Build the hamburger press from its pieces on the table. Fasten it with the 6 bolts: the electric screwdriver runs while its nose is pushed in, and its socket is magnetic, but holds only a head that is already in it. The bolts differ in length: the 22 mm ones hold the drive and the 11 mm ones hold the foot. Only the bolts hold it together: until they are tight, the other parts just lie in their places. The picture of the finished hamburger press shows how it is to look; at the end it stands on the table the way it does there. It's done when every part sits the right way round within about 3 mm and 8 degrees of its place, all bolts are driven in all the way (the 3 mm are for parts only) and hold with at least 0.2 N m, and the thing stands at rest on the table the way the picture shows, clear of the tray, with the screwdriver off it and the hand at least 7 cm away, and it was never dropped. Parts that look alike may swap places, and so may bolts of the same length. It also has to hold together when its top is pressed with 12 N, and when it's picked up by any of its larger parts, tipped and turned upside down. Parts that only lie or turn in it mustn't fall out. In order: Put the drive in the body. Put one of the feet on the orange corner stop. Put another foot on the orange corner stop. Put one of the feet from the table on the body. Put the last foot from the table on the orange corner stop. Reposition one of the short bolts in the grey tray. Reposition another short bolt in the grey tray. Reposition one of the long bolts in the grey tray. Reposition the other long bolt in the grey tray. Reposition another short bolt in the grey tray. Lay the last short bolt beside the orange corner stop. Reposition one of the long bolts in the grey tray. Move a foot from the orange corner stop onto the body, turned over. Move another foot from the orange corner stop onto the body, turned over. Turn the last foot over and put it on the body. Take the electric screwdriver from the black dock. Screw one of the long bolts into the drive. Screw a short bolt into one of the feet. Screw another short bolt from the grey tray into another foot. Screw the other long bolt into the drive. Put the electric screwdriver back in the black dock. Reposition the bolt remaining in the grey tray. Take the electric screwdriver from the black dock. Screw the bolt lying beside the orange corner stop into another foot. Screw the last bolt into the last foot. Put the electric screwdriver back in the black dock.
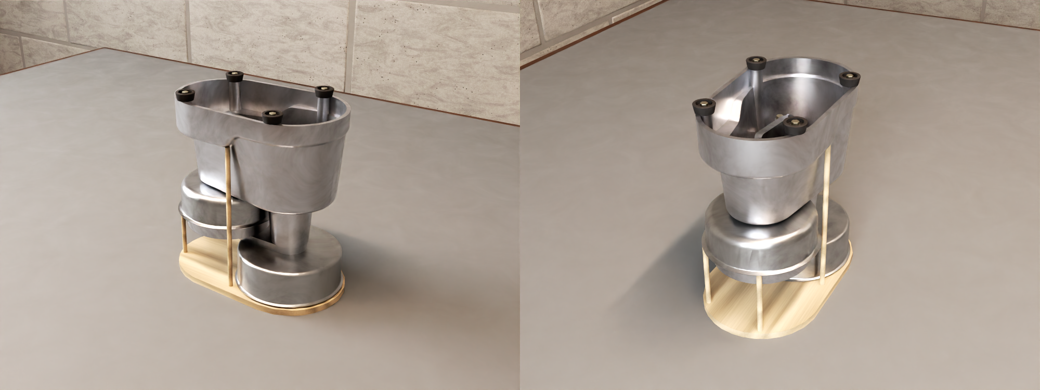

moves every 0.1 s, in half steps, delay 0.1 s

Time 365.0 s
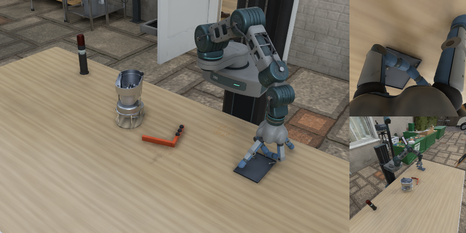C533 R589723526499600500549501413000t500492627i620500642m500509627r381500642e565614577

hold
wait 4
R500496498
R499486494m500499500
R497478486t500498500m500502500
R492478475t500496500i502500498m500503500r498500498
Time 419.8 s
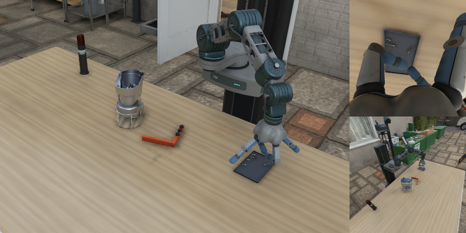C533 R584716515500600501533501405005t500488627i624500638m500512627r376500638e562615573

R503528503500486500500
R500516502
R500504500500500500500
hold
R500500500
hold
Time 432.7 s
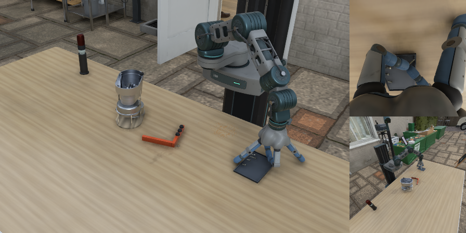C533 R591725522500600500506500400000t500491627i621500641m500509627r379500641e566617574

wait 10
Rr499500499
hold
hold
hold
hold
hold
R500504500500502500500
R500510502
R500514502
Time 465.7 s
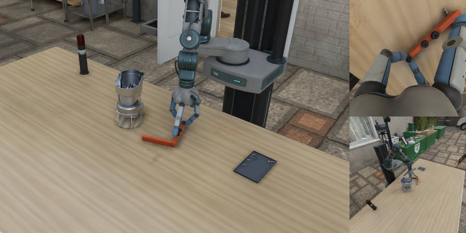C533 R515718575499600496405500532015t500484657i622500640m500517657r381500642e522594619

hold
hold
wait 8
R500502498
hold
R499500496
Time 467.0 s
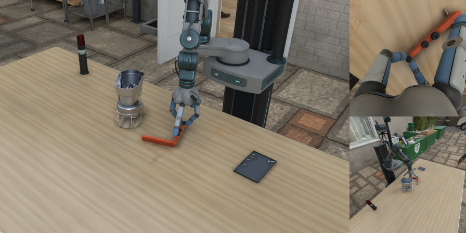C533 R515718575499600496405500532015t500484657i622500640m500517657r381500642e522594619

R499498494
R499496494
R499496494
R499496496
R500496498
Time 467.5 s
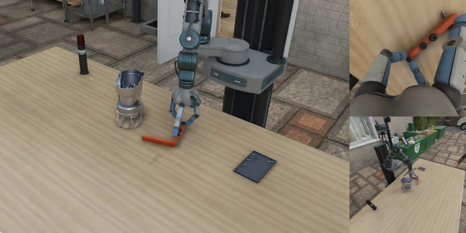C533 R515717574499600496405500532015t500484657i622500640m500517657r381500642e522594619

hold
Rt500501500
hold
hold
hold
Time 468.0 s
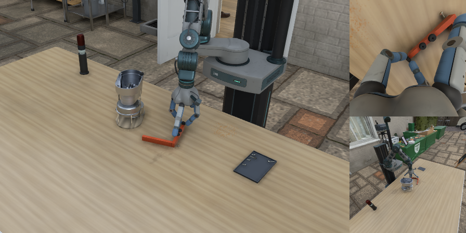C533 R515717574499600496405500532015t500484658i622500640m500517657r381500642e522594619

hold
hold
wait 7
R500500498
hold
R497500497
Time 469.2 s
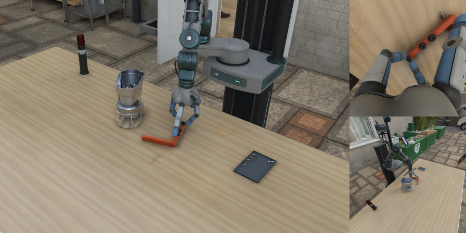C533 R515717574499600496405500532015t500484658i622500640m500517657r381500642e522594619

R497500497
R497500497
R499500496
R499498496
R499500494
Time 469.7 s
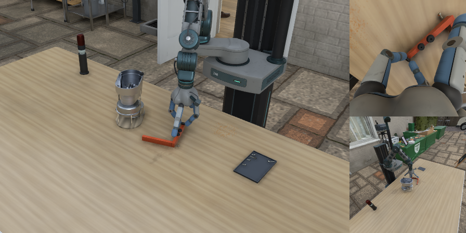C533 R514717573499600496405500532014t500484658i622500640m500517657r381500642e522594618

R499500494
R499502496
R499502496
R499502496
R499502494
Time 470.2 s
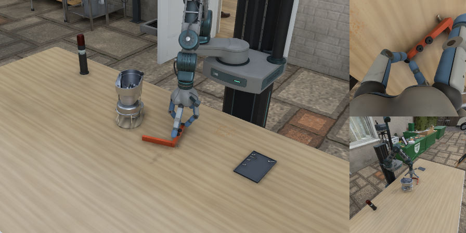C533 R514717572499600496405500532014t500484658i622500640m500517657r381500642e522595617

hold
R500500498
hold
hold
hold
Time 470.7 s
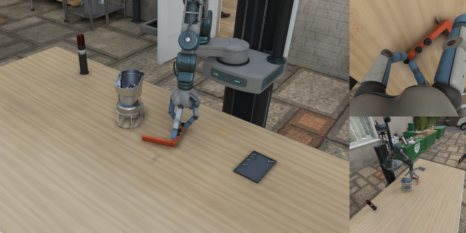C533 R514717571499600496405500532014t500484658i622500640m500517657r381500642e522595617

hold
Rt500502499
hold
hold
hold
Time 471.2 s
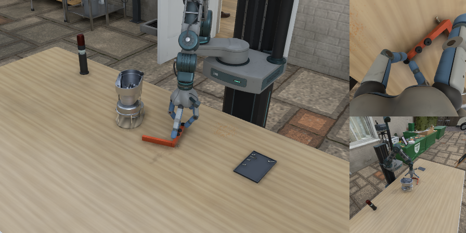C533 R514717571499600496405500532014t500484657i622500640m500517657r381500642e522595617

hold
hold
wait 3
R500500498
R499500496
R499500494
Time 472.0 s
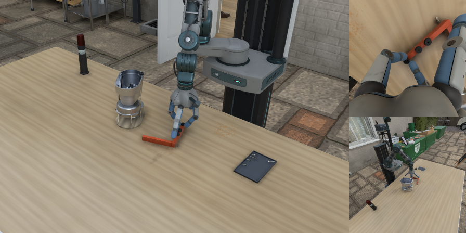C533 R514717571499600496405500532013t500485657i622500640m500517657r381500642e522595617

hold
R500500498
hold
hold
hold
hold
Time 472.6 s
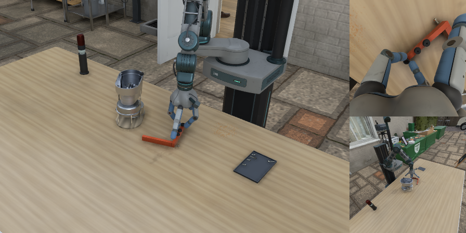C533 R513717570499600496405500532013t500485657i622500640m500517657r381500642e521595616

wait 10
Rt500501500m500499500
Rt500501500m500499500
Rt500498500m500502500
Rt500496500m500504500
Rt500496500
Rt500496500i501500499r498500499
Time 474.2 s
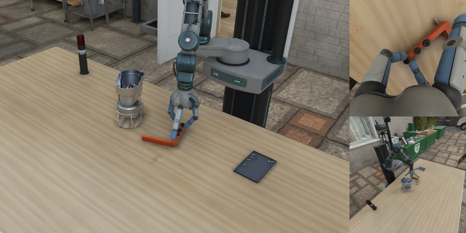C533 R513717570499600496405500532017t500483657i622500640m500519657r381500642e521595616

Rr497500497
Ri502500498r496500497
Rt500499500
Rr498500498
Ri501500499
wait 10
R501502504
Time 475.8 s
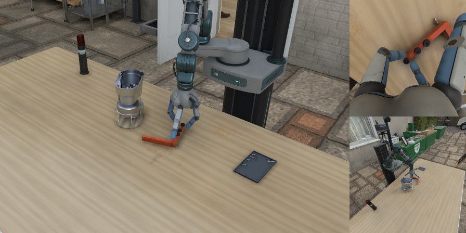C533 R513717570499600496405500532024t500478658i624500638m500521657r376500638e521595616

R501504506
R502504508
R501502506
R501500504
hold
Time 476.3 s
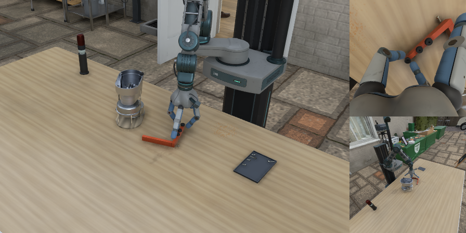C533 R514718571499600496405500531024t500478658i624500638m500521657r376500638e522595616

hold
Rt500505500m500495500
hold
Rt500505500m500495500
Rt500505500m500495500
Rt500502499m500498499
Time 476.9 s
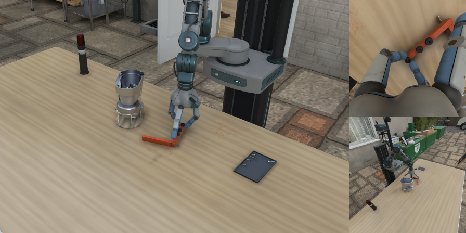C533 R514718571499600496405500532016t500483658i624500638m500517658r376500638e522595616

Rt500501499i499500501r501500501
Ri498500502m500498498
Rr502500502
R500498500
R500492500i499500501
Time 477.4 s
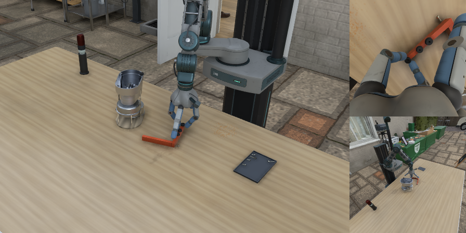C533 R514718571499600496405500532015t500483658i622500640m500517657r377500639e522595616

R500486500
R500484500
R500486500
hold
hold
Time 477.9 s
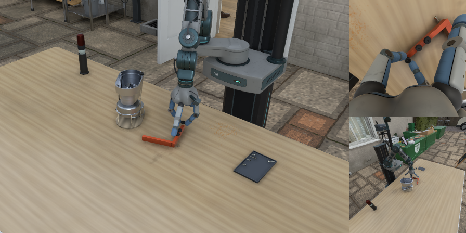C533 R514715571499600496405500532015t500483658i621500641m500517657r378500640e522594618

hold
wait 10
R498492498
R495478497500502500500
R485462489502504500500
R468448478502506500500
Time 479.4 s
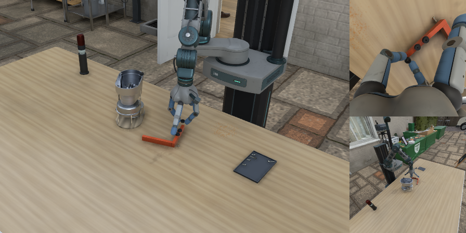C533 R513713571499600496405500532015t500483658i621500641m500517657r378500640e522593619

R452438470502512500500
R440432469502516500500
R430428473502520500500
R423428479502522500500
R421428487502522500500
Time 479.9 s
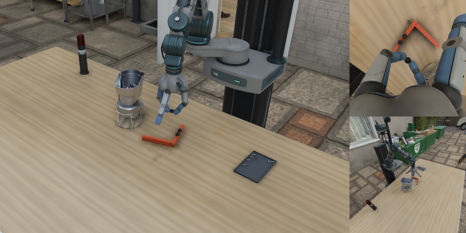C533 R500696564499600498410501543015t500483658i621500641m500517657r378500640e518590622

R419430496502522500500
R421432512502522500500
R423436530502522500500
R426442546502518500500e477498534
R430454555502514500500
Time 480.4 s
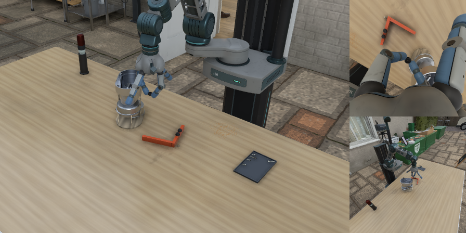C533 R479678566500600499420501560015t500483658i621500641m500517657r378500640e512588626

R444478552500510500500
R461502538
R481518523
R492524510
R500518502
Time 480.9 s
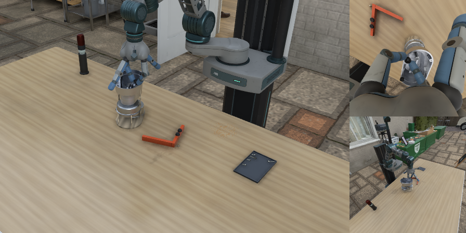C533 R467673577501600499425501566015t500483658i621500641m500517657r378500640e508588633

R502508500
hold
hold
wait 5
Rm500499500
R500502500
